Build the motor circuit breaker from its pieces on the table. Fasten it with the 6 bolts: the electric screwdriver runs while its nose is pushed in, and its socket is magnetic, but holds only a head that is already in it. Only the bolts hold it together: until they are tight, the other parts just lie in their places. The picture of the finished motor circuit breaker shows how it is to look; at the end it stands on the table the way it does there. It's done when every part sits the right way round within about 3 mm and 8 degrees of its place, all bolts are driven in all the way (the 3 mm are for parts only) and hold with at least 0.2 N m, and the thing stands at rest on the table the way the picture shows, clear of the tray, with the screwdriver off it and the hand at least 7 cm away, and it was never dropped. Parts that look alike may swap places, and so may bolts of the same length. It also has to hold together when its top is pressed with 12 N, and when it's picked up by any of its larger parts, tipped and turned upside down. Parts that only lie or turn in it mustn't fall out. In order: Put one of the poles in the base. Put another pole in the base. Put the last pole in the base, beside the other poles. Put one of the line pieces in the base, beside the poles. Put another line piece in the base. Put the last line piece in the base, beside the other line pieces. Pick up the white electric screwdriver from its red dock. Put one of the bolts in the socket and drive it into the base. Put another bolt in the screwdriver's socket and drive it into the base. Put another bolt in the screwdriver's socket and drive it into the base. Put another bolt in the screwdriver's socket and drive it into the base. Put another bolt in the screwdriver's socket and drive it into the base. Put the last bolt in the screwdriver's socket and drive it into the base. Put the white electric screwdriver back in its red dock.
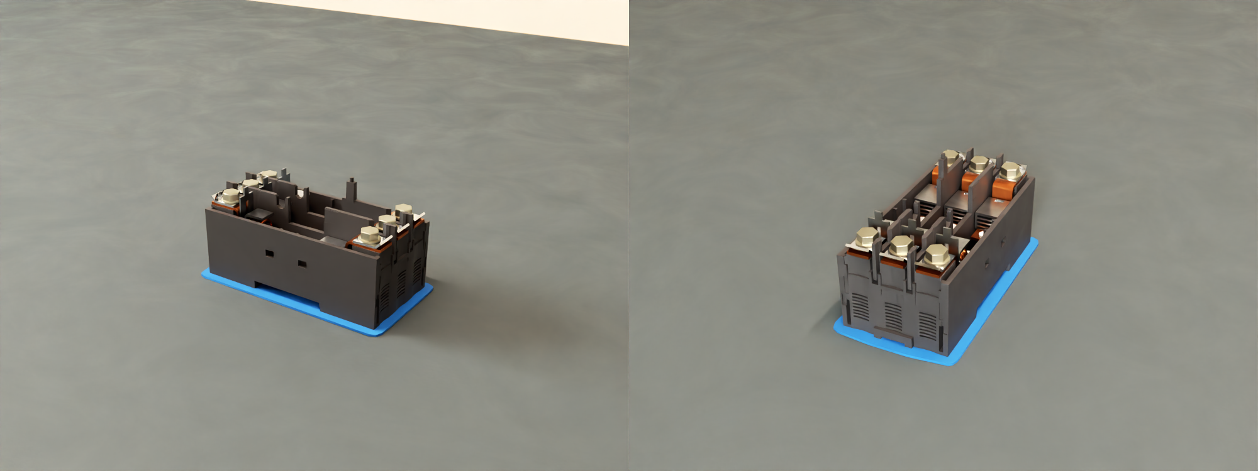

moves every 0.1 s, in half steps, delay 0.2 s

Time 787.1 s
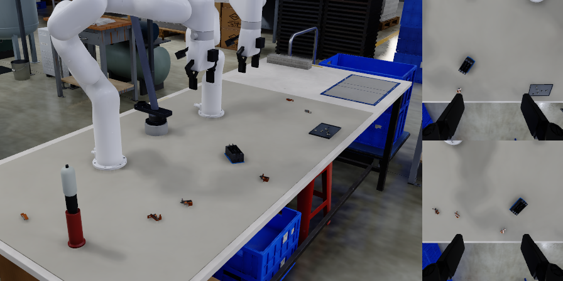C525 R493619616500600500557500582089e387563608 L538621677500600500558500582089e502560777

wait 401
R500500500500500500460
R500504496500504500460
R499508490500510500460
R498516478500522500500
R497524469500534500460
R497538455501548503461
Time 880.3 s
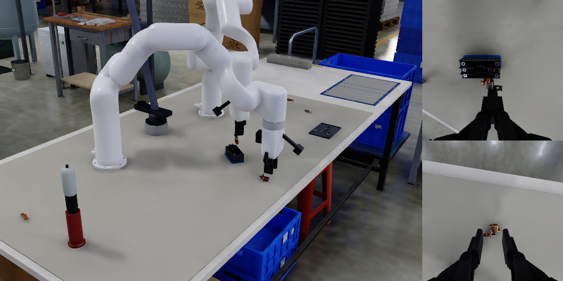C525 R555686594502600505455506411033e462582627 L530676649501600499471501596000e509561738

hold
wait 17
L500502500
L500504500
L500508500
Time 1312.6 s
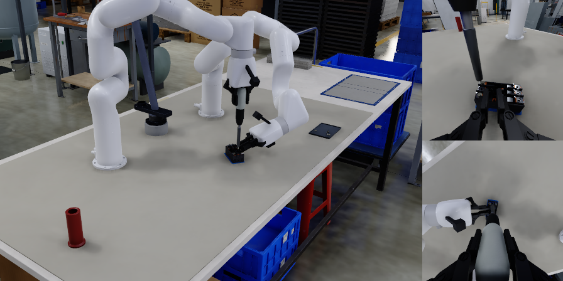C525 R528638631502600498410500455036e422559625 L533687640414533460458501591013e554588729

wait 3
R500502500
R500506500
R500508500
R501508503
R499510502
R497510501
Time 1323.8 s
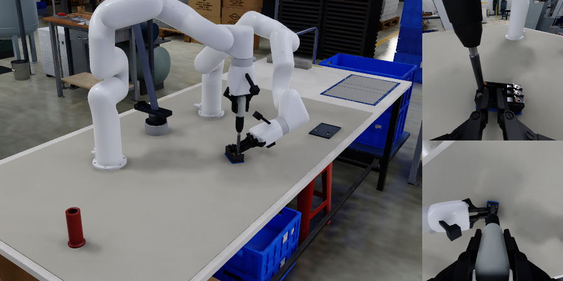C525 R528645631502600498411500455036e424560624 L533687640414533460458501591013e554588729

R502462501
R499478502
R500486500
R500492500
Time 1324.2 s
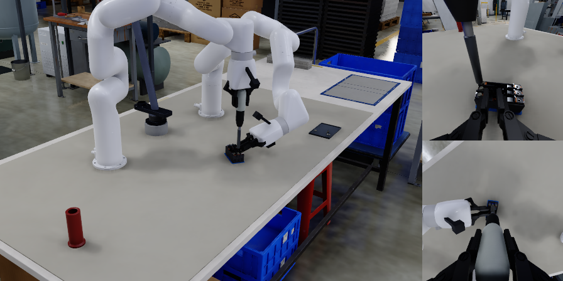C525 R528639631502600498410501455036e422559625 L533687640414533460458501591013e554588729

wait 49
L500504500
L500502500
L504494502
L511486506
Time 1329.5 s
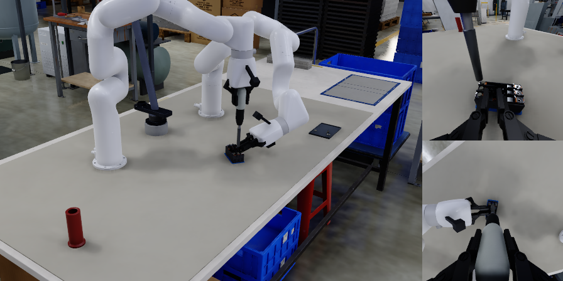C525 R528638631502600498410500455036e422559625 L533687640414533460458501591013e554588729

L519478510504498500500
L525476516512494502500
L536476522523490503500
L544478528533484506500
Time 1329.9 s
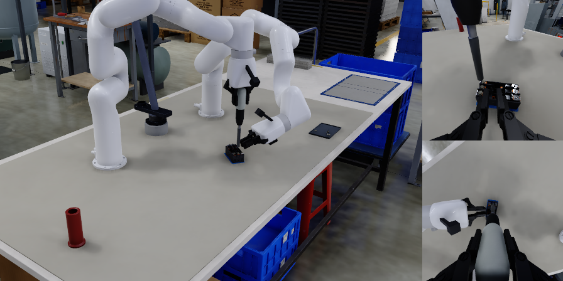C525 R528638631502600498410500455036e422559625 L535683641415534460457498590013e553586730

R503496504 L553480533543478509500
R508492511 L554486534551472511500
R515486522 L556490535555468512500
R524482531 L561492535560466512500
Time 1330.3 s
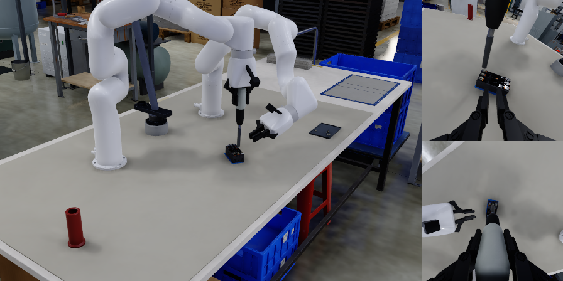C525 R529638631502600498410500456036e422559625 L545679648418540458446473580013e550581734

R533478540 L560494537559464514500
R541478547 L559496534557462513500
R541478550 L558500536555460512500
R536482542498500499500 L556498535552458512500
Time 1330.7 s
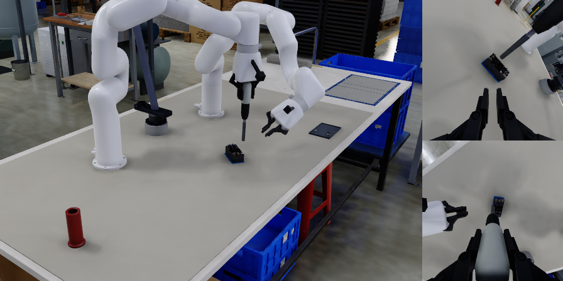C525 R535634639501600498410500455036e427561624 L558677655425551457434439543013e546576736

R529484531 L560498537552454512500
R518488521 L555498537551454511500
R510494510 L556498535550452513500
L560500537548452512500
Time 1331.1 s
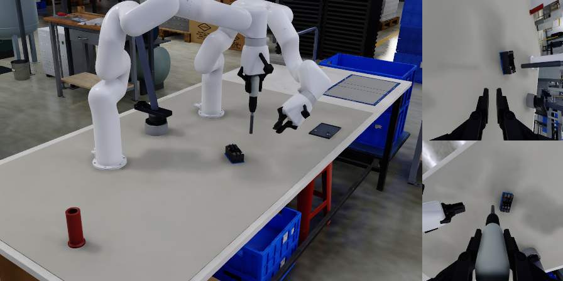C525 R542630647502600497410500455036e436564624 L571677663434562457434425493013e543574738

L560502537546450511500
L559502534543448512500
R500496500 L558506536543446512500
L560504537542444511500
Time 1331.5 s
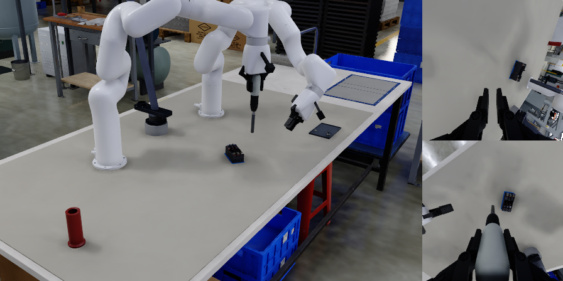C525 R542630648502600497410500455036e437564624 L583677671444571458453430445013e541572739

L558504536539442512500
L559504539537440511500
L555508537535442510500
L559508539534440509500
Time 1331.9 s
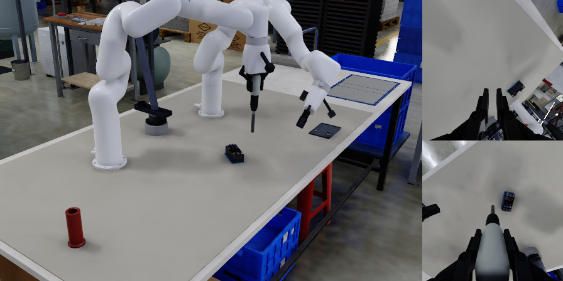C525 R542630648502600497410500455036e437564624 L596678679455579459491450414013e541572739

L560508540531440510500
L559508539528438511500
L557510533527436508500
L557512538527434508500
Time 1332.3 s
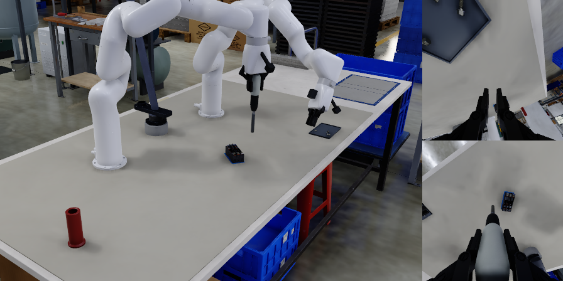C525 R542630648502600497410500455036e437564624 L609680687466586461535473410013e542572739

L557510538525436509500
L553512536521440507500
L546514532518446505500
L540510526514454503500
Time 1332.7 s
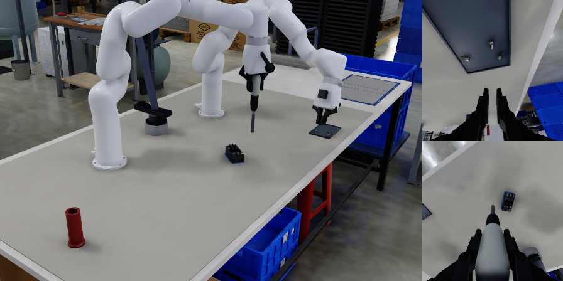C525 R542630648502600497410500455036e437564624 L622682695478591465574492434013e543574737

L531506519510466503500
L518506510506478501500
L511502506503488499500
hold
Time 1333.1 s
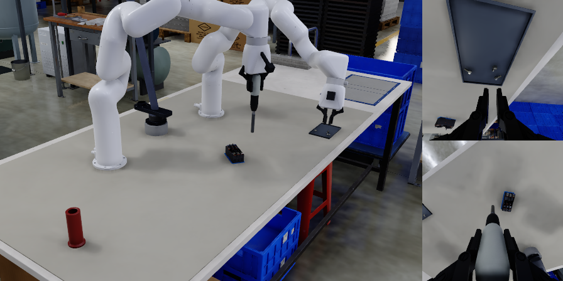C525 R542630648502600497410500455036e437564624 L630684700486594468591500459013e545576736

hold
hold
hold
hold
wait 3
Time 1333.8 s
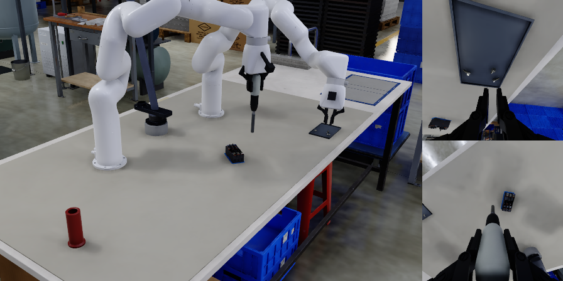C525 R542630648502600497410500455036e437564624 L630685701487594468593500462013e545576735

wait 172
L500504500
L500512500
L500524500
L500532500
L500532500
L502526501
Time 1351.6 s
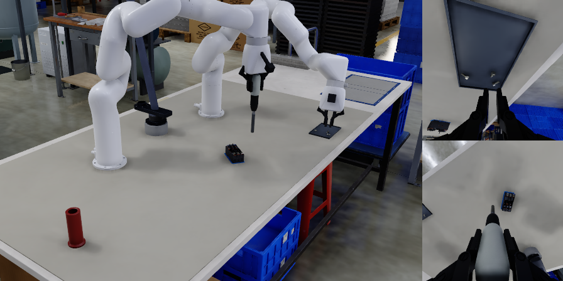C525 R542630648502600497410500455036e437564624 L631688701487594468593500462013e546577735

L501520503
L500514500
L501508498
hold
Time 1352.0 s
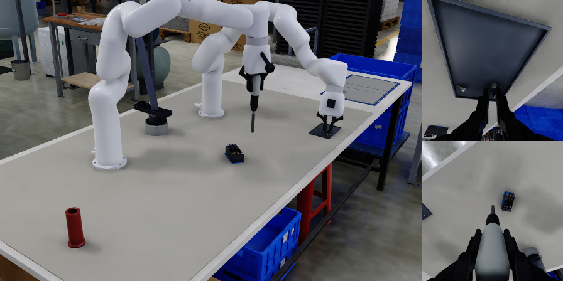C525 R542630648502600497410500455036e437564624 L631693701487594468593500462013e549580734

hold
L500500500500500500487
hold
hold
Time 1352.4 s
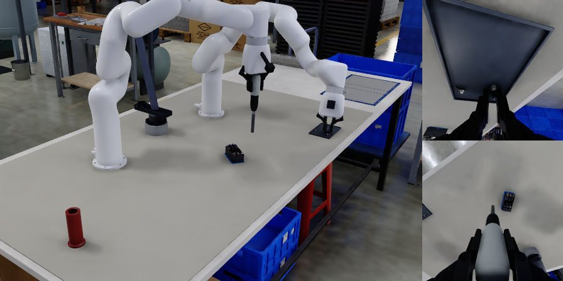C525 R542630648502600497410500455036e437564624 L631694701487594468593500462013e549580734

hold
hold
hold
hold
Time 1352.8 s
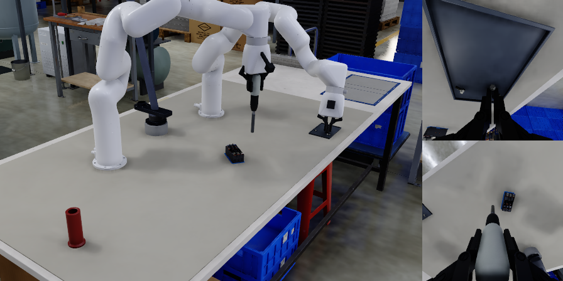C525 R542630648502600497410500455036e437564624 L631694701487594468593500462003e549580734

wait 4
L500496500
L500492500
L500484500
L498476499
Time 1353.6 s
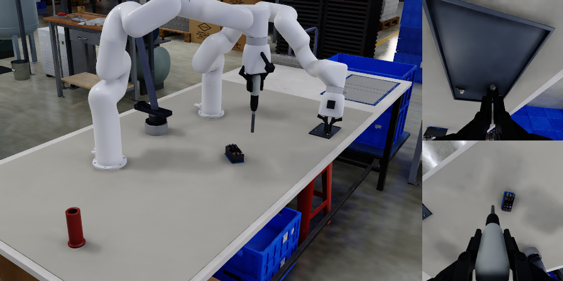C525 R542630648502600497410500455036e437564624 L631694701487594468593500462002e549580734

L501466498
L501462498
L500470500
L500478500
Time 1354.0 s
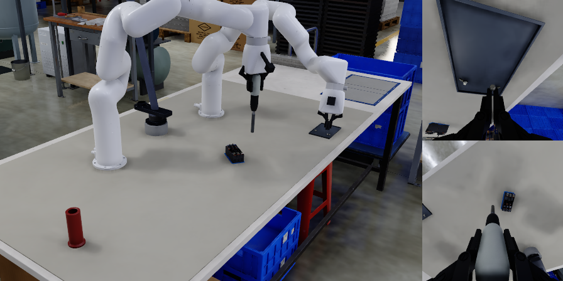C525 R542630648502600497410500455036e437564624 L631689701487594468593500463002e547578735

L500490500
hold
hold
hold
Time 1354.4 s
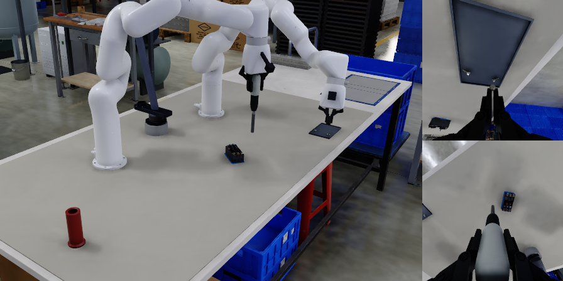C525 R542630648502600497410500455036e437564624 L631684701487594468593500462002e545576735

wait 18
R500492500500496500500 L496498498498504499500
R501486498500488500500 L491496495498512499500
R501478498500478500500 L482492488495522497500
R498476499500470500500 L473490483491532495500
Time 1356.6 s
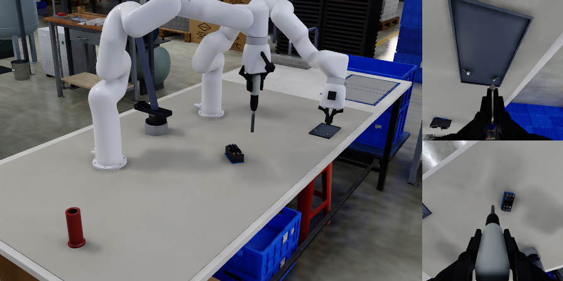C525 R542629648502600497412500453036e437564624 L630684700487594468592499460002e545576736

R497476501500458500500 L464486478489544492500
R498480499500448500500 L453486473486556492500
R498496499500444500500 L452484467482562490500
R498508499500444500500 L448486470481564490500
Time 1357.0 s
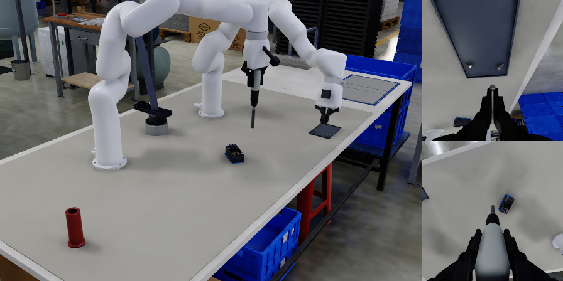C525 R542625648503600498427500431036e437564624 L623682696482592466577492436002e543574737

R498516499500450500500 L446486469479566489500
R500518500500458500500 L445488468477566488500
R500518500502472501500 L445492470477564488500
R500516500500482500500 L446492469473566487500
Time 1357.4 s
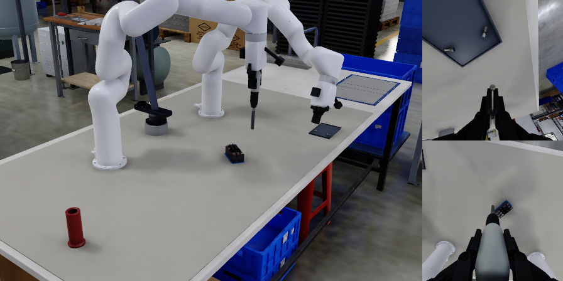C525 R542627647503600499459500409036e436564624 L612678689472589464537475411002e540571739

R502508496500490500500 L447492467473564487500
L447494467471562487500
R500498500 L447496467468562487500
L446496466468562487500
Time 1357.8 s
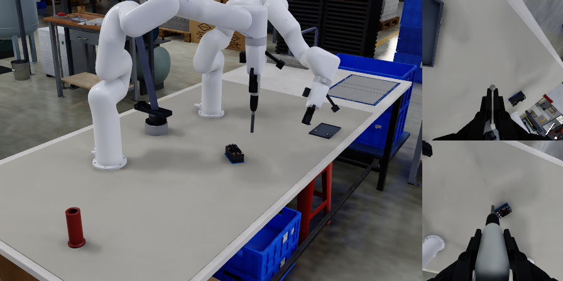C525 R542630647503600500471500404036e436564623 L600677682463585462489456411002e538570741

L446498466466562486500
L444498465465560485500
L445500470464558487500
L443500467462558486500
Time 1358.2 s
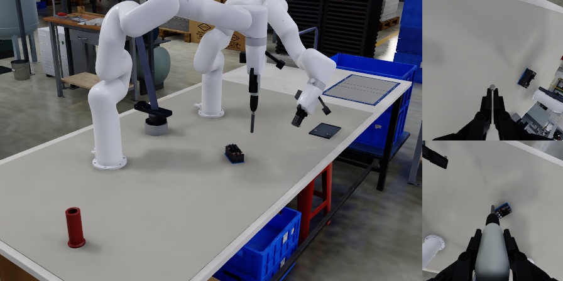C525 R542630647503600500471501404036e436564623 L588676675454580462448440439002e537569741

L444504465462558486500
L446508466462556486500e502504488
L445510468457556486500
L446508469457552488500
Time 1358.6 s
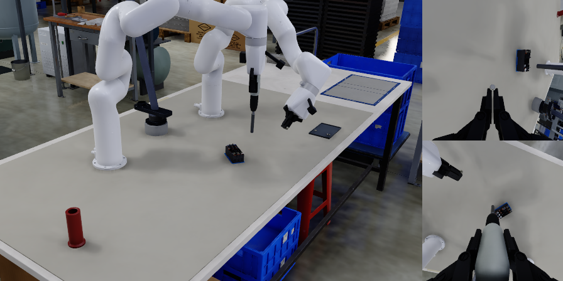C525 R542630647503600500471501404036e436564623 L576676668445574462424436486002e537569740

L446510469455552487500
L447512464453552486500
L448514465453550486500
L447516467452550488500
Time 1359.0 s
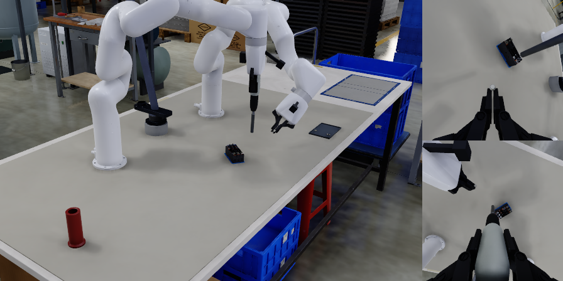C525 R542630647503600500471501404036e436564623 L564679661437568462423448537002e539571738

L447514467452548488500
L451516469454544489500
L461514475460536490500
L465514481468528492500
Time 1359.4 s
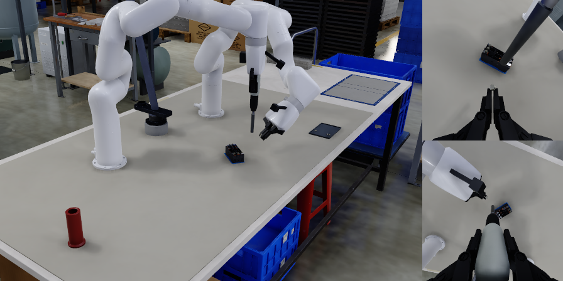C525 R542630647503600500471501404036e436564623 L553682654429561464440476577002e542574736

L474508486474520493500
L482506490483512498500
L494504494492506498500
L498502499
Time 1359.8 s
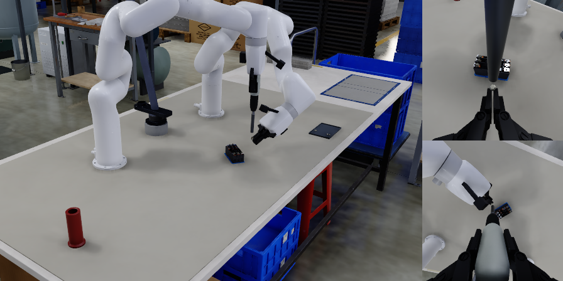C525 R542630647503600500471501404036e436564623 L546684650426557465456498590002e545577734

hold
hold
hold
hold
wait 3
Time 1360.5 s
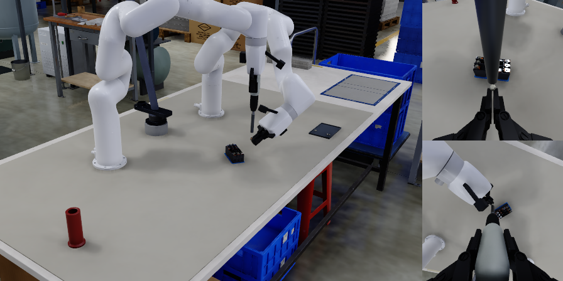C525 R542630647503600500471501404036e436564623 L546685650425556465458500591002e546577734

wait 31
R500500500
R500502500
R500504500
R500506500500502500500
R500508500
R500510500500502500500
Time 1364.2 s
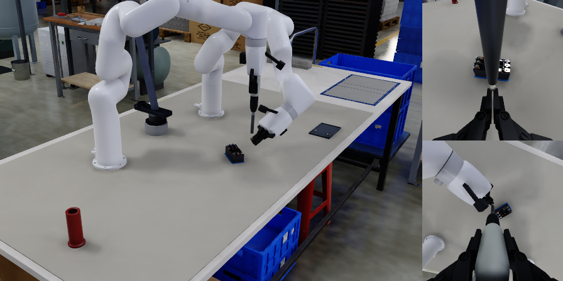C525 R542631648503600500471501404036e436564623 L546685650425556465458500591002e546577734

R500510500
R499510502500502500500
R501508503 L500498500
R502508501500502500500
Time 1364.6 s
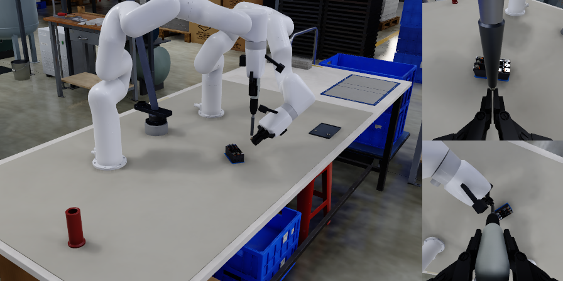C525 R542634648503600500469501405036e436564623 L546685650425556465458500591002e546577734

R500506500
R498504499
R500500500
R501502498
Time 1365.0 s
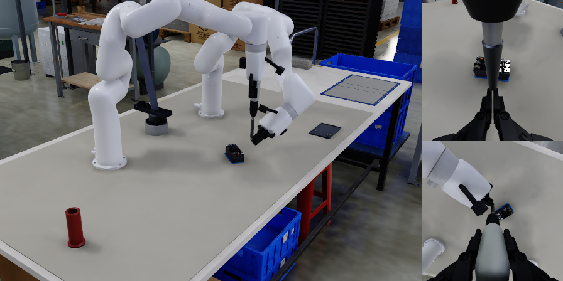C525 R542636648503600499468500405036e437564623 L546685650425557465458500591002e545577734

hold
R500500500
L500498500
hold
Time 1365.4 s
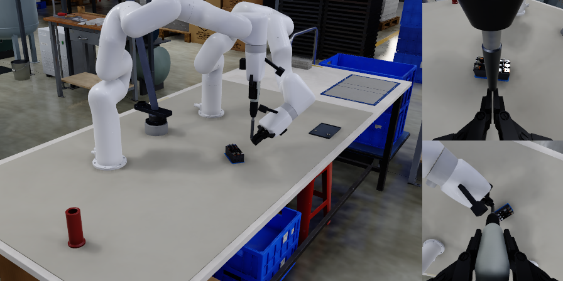C525 R542636648503600500468501405036e437564623 L546685650425557465458500591002e545577734

R500498500
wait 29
L500500500500500500514
L500500500500500500507
hold
hold
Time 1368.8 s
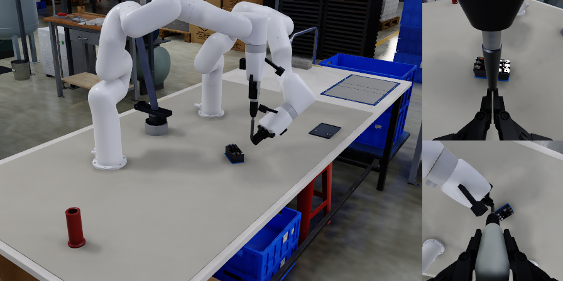C525 R542636648503600500468500405036e437564623 L546685650425557465458500591002e545577734

hold
R500494500
R497490501
R488488501
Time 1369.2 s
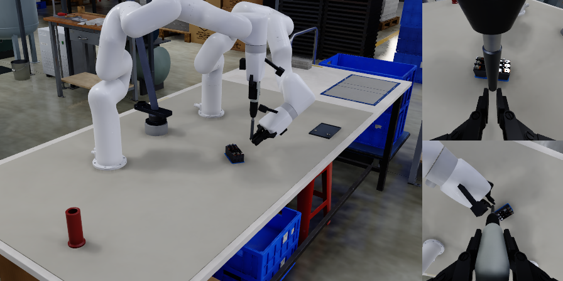C525 R542636648503600500468500405036e437564623 L546684650425557465458500591013e545577734

R477490501
R458492502
R446492503
R442498503 L496500498499500502500
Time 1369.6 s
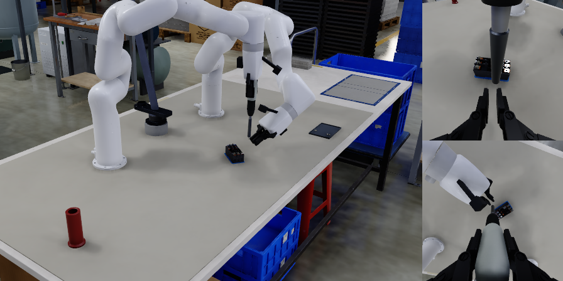C525 R538635648503600500468501405036e434563624 L546685650425557465458500591013e545577734

R443506501 L491498495497500505500
R453508502 L482498490495500509500
R467508502 L477498488494500511500
R481510501500500500500 L466498486493500517500
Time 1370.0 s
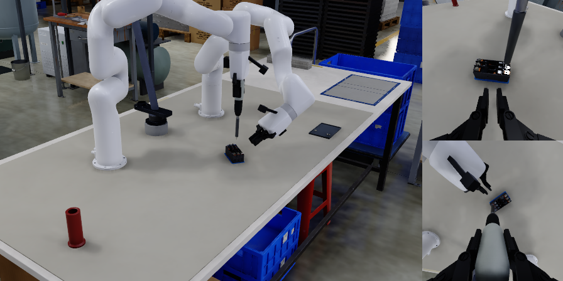C525 R526635648503600500468501405036e422559626 L544684649424554464457500591013e546577734

R494508499 L461498484491500520500
L462500482490500519500
R500500500 L467500482490500518500
L477506488495500513500
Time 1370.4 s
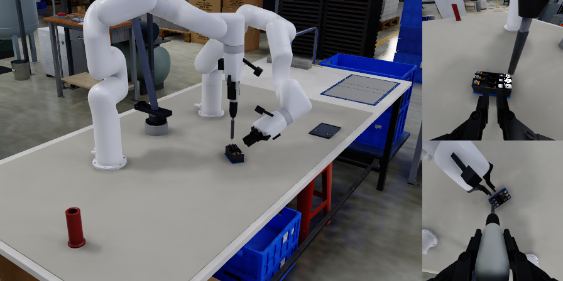C525 R523637648503600500468501405036e417559628 L537684645418542462458500591013e549580733

L482510490498500508500
R500498500 L489512494497500505500
L497512496
L500508500
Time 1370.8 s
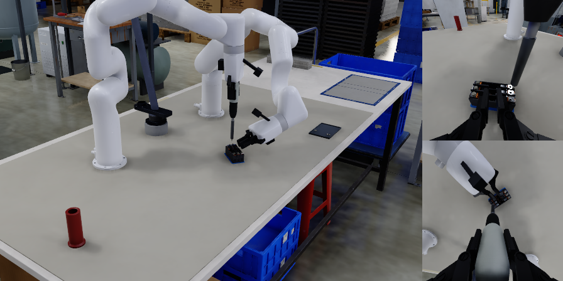C525 R523638649503600500468501405036e417559628 L532685643415534460458500591013e553585731

hold
hold
hold
hold
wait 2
